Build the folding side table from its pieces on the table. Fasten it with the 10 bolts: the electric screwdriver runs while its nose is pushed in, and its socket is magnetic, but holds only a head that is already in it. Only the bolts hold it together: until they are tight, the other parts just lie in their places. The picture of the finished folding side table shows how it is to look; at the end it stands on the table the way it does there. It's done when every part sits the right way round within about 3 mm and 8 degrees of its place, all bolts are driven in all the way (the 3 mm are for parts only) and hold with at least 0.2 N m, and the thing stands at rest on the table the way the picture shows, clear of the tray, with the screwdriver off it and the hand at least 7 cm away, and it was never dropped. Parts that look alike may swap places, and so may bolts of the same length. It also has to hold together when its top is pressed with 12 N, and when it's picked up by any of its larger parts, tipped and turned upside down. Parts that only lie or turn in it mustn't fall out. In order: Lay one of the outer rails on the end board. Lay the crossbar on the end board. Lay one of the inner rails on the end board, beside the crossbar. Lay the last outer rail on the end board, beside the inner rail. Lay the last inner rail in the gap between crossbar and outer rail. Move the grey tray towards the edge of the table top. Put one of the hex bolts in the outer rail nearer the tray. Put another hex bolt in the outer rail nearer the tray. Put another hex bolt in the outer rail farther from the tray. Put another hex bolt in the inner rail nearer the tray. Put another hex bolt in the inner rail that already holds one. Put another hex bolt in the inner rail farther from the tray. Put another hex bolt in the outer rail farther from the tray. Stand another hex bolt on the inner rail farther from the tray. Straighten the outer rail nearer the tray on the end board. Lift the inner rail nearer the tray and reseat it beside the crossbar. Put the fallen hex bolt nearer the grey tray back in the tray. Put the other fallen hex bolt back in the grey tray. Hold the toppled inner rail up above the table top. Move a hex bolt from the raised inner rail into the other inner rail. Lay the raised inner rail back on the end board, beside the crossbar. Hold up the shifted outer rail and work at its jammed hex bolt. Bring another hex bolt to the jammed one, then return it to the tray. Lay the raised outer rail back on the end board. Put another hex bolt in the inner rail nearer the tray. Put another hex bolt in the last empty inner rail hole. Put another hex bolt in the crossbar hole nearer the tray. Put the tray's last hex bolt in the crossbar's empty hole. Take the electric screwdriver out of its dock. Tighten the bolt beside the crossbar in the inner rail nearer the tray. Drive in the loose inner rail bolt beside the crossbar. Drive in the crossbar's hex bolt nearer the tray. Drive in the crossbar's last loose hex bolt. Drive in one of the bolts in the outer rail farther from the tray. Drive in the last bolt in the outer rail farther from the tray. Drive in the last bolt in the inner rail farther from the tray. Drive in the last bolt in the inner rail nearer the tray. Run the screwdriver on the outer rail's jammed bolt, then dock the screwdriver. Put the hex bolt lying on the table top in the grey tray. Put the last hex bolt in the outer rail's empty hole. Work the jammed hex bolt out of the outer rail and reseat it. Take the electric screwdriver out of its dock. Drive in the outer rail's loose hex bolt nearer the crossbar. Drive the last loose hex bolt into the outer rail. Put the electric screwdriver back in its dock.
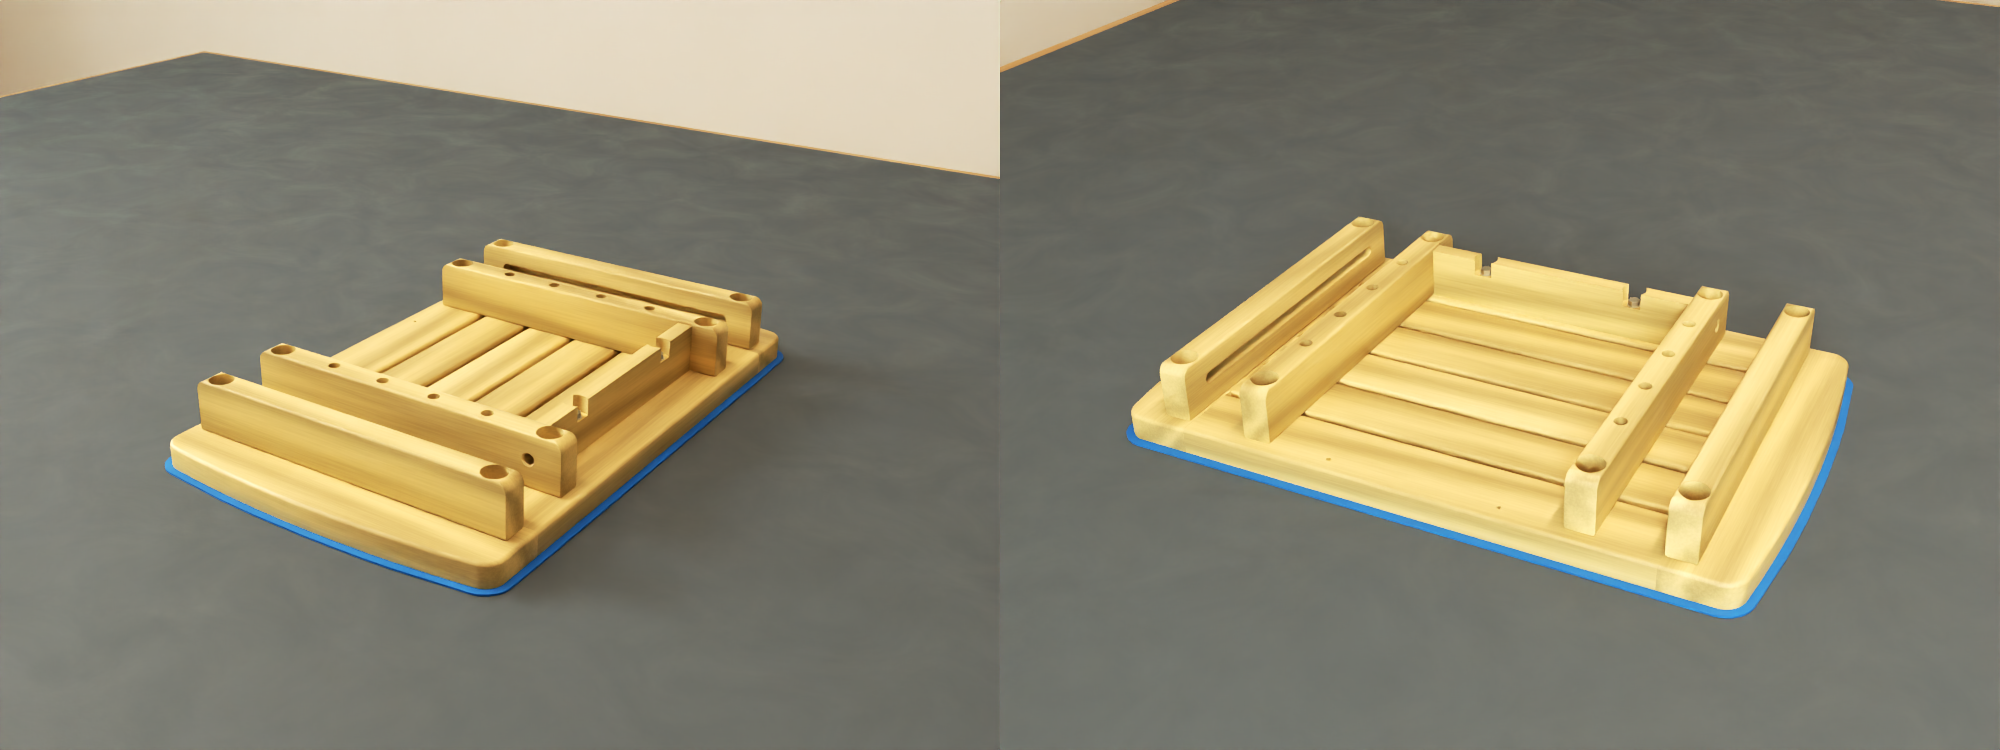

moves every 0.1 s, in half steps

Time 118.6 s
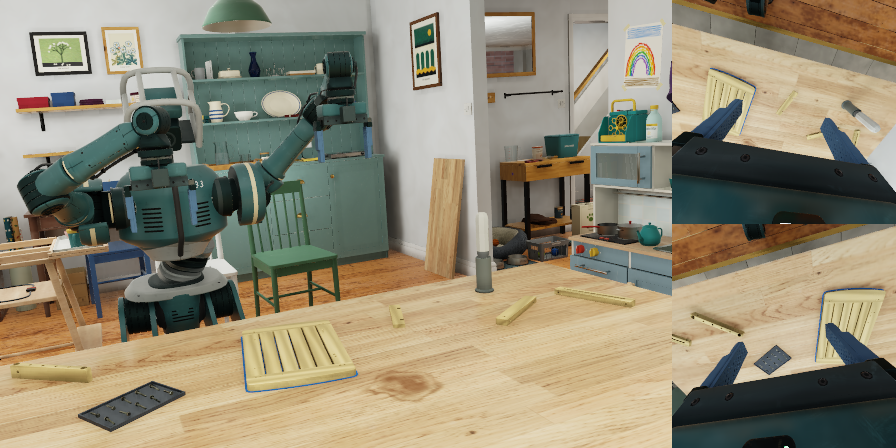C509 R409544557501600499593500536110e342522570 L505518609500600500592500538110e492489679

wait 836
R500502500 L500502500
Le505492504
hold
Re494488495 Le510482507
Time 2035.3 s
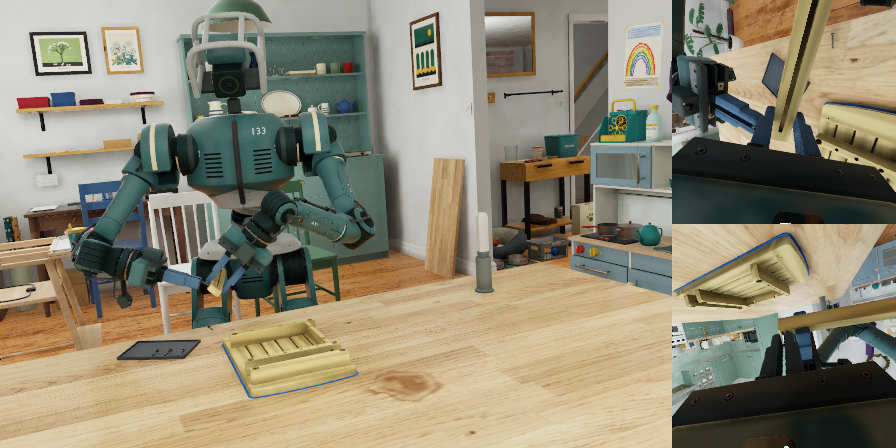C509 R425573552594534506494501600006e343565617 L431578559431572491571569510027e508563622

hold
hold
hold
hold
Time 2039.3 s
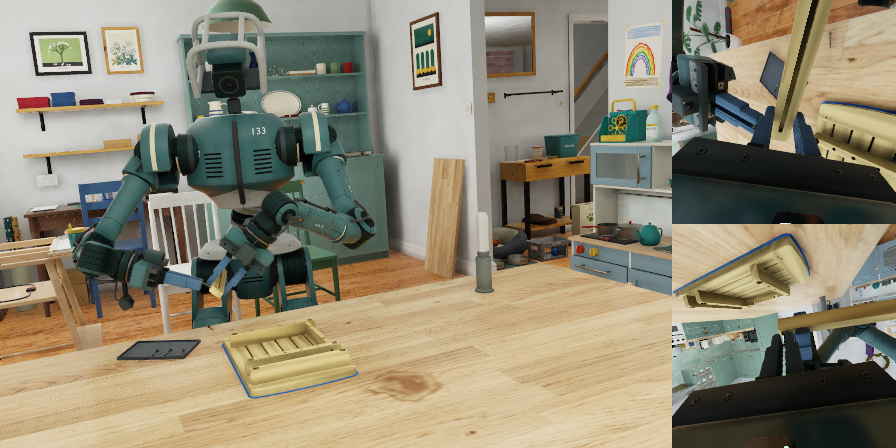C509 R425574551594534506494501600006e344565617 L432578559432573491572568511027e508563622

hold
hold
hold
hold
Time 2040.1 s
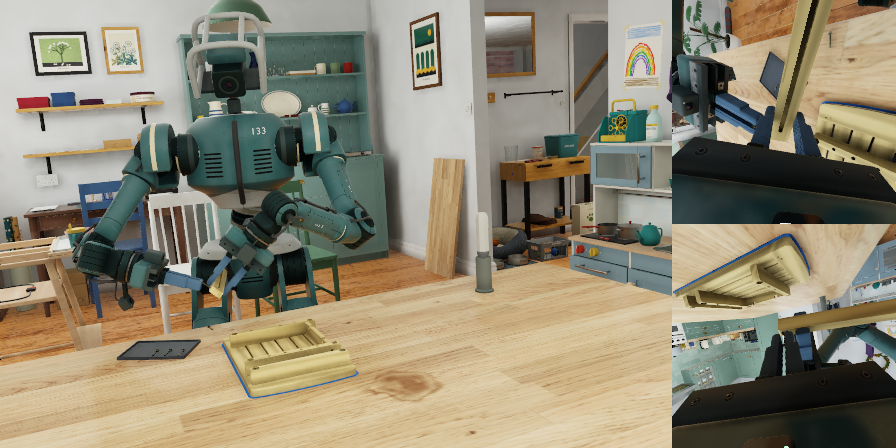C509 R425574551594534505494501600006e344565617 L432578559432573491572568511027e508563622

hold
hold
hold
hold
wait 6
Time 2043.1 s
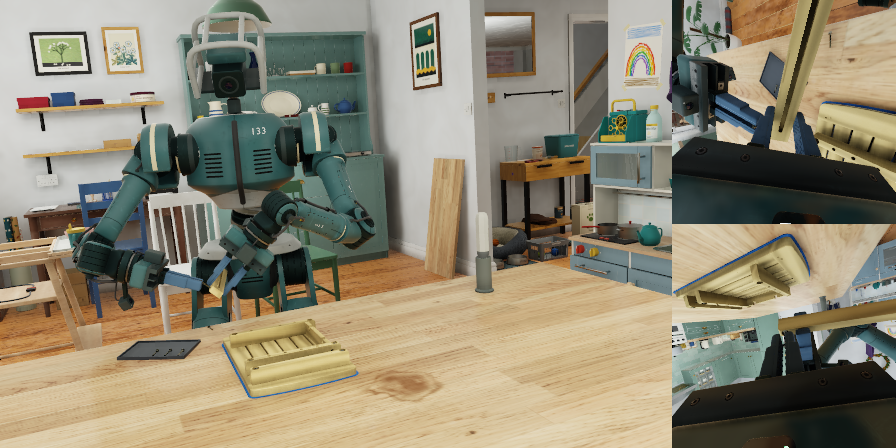C509 R425574551594534505494501600006e344565617 L432578559432573491572568511027e508563622

hold
hold
hold
hold
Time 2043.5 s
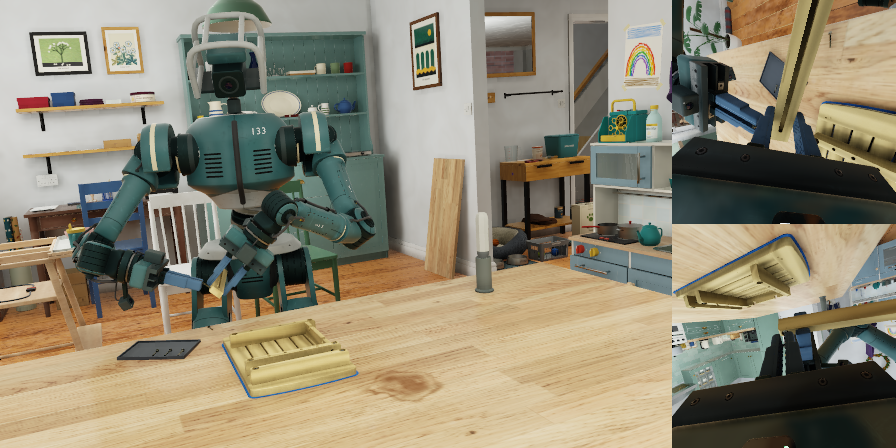C509 R425574551594534505494501600006e344565617 L432578559432573491572568511027e508563622

hold
hold
hold
hold
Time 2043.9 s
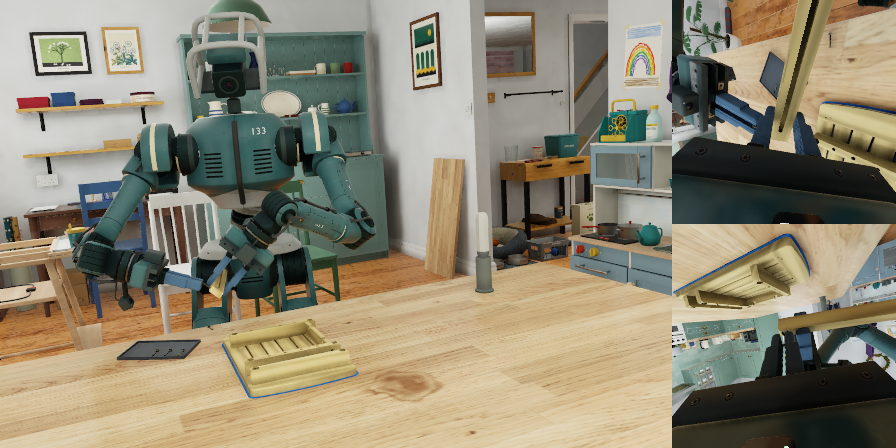C509 R425574551594534505494501600006e344565617 L432578559432573491572568511027e508563622

hold
hold
hold
hold
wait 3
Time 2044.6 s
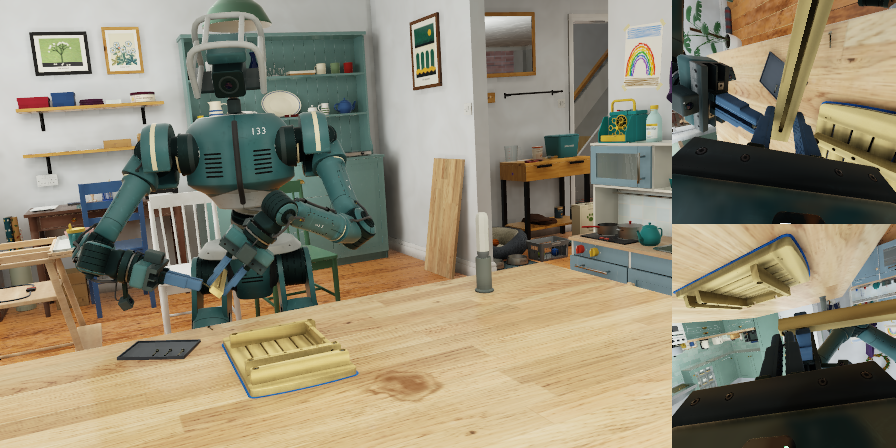C509 R425574551594534505494501600006e344565617 L432578559432573491572568511027e508563622

hold
hold
hold
hold
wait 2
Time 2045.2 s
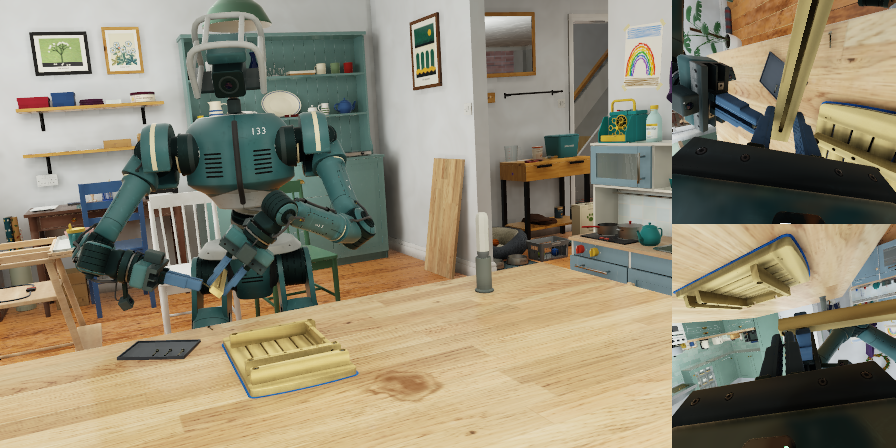C509 R425574551594534505494501600006e344565617 L432578559432573491572568511027e508563622

hold
hold
hold
hold
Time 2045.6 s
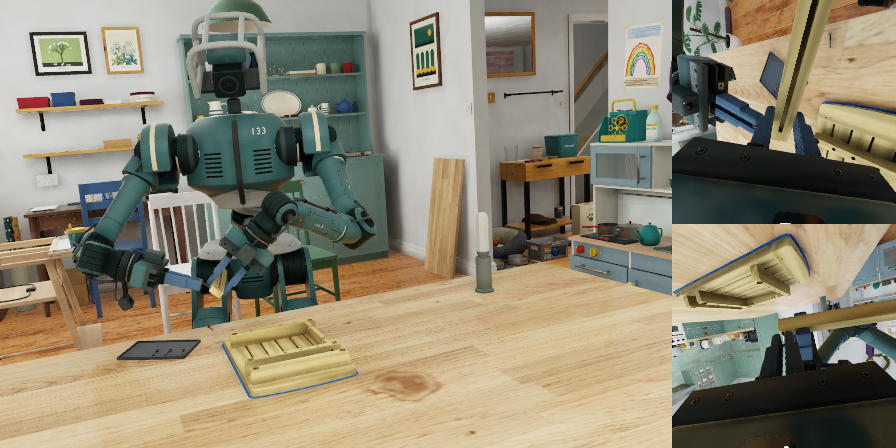C509 R425574551594534505494501600006e344565617 L432578559432573491572568511027e508563622

hold
hold
hold
hold
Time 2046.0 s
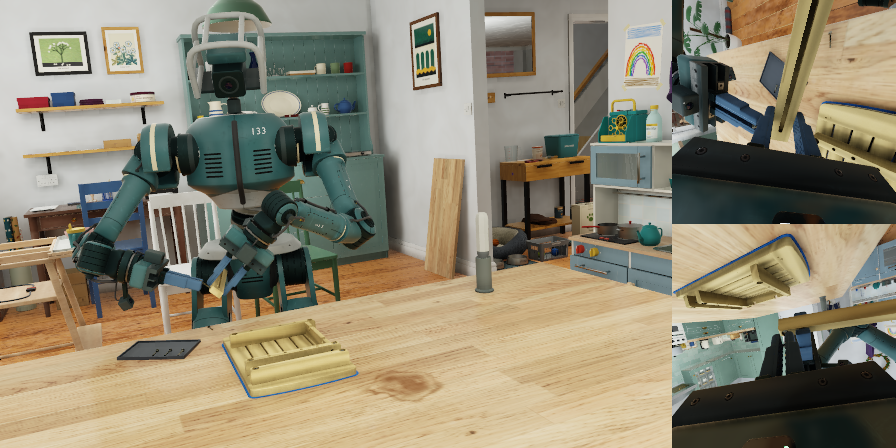C509 R425574551594534505494501600006e344565617 L432578559432573491572568511027e508563622

hold
hold
hold
hold
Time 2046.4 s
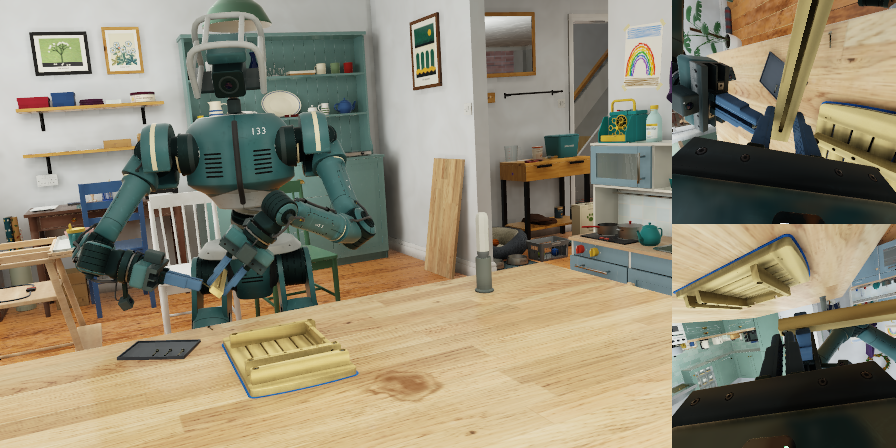C509 R425574551594534505494501600006e344565617 L432578559432573491572568511027e508563622

hold
hold
hold
hold
hold
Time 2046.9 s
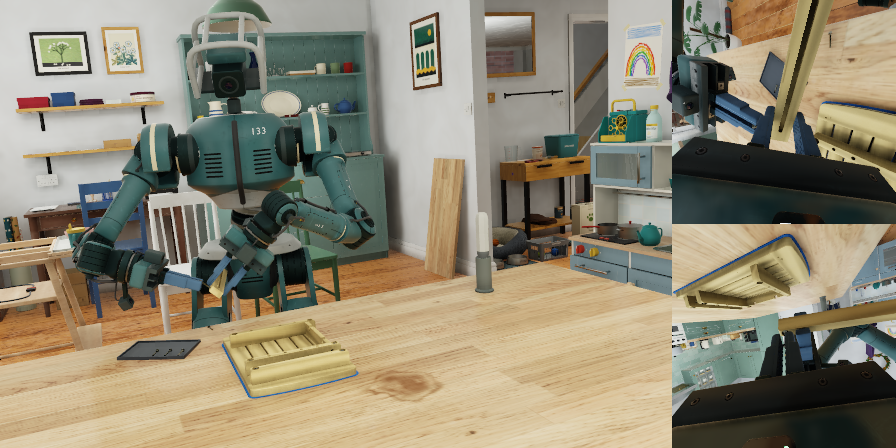C509 R425574551594534505494501600006e344565617 L432578559432573491572568511027e508563622

hold
hold
hold
hold
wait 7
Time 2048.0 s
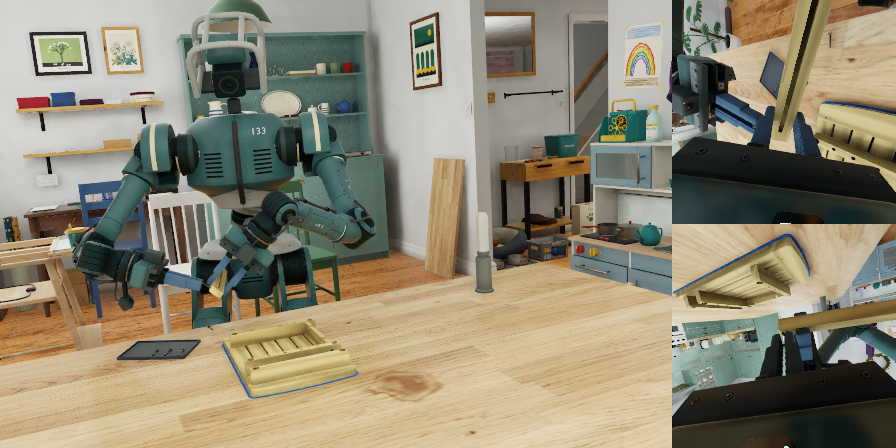C509 R425574551594534505494501600006e344565617 L432578559432573491572568511027e508563622

hold
hold
hold
hold
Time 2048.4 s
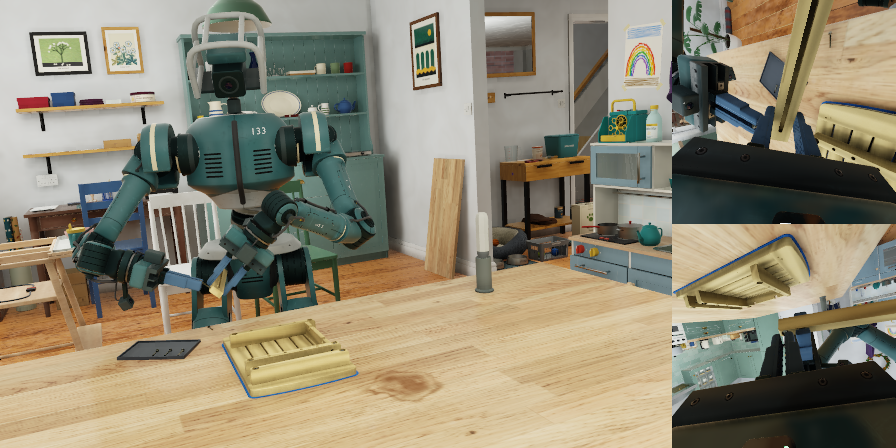C509 R425574551594534505494501600006e344565617 L432578559432573491572568511027e508563622

hold
hold
hold
hold
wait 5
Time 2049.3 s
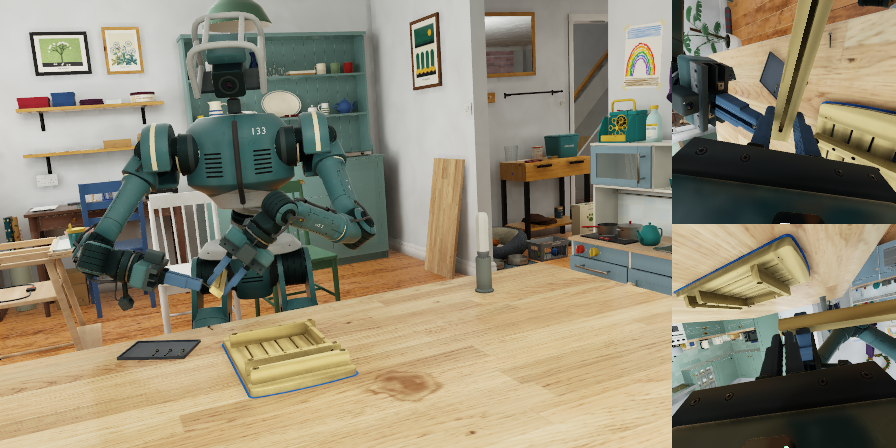C509 R425574551594534505494501600006e344565617 L432578559432573491572568511027e508563622

hold
hold
hold
hold
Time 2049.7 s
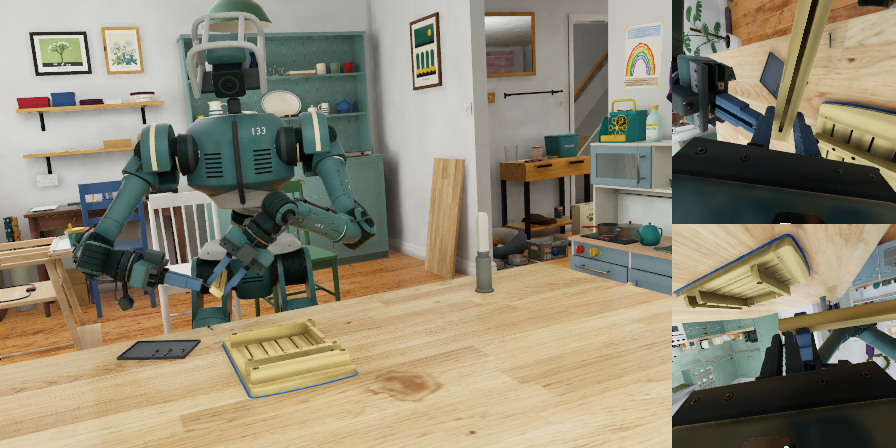C509 R425574551594534505494501600006e344565617 L432578559432573491572568511027e508563622

hold
hold
hold
hold
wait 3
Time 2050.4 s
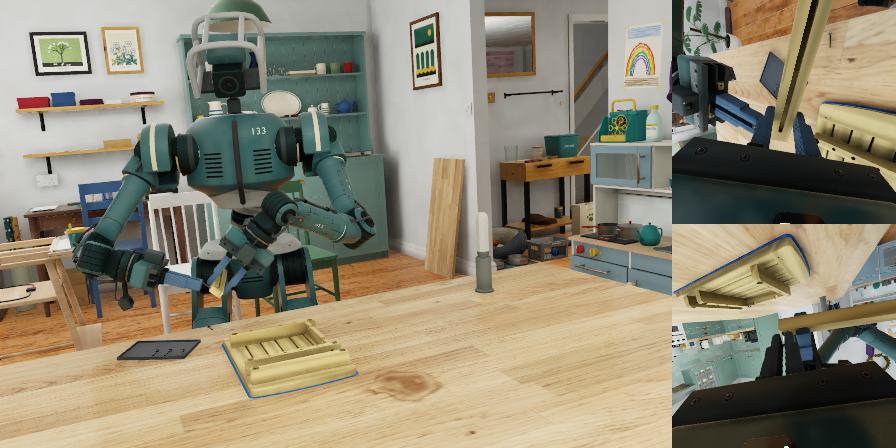C509 R425574551594534505494501600006e344565617 L432578559432573491572568511027e508563622

hold
hold
hold
hold
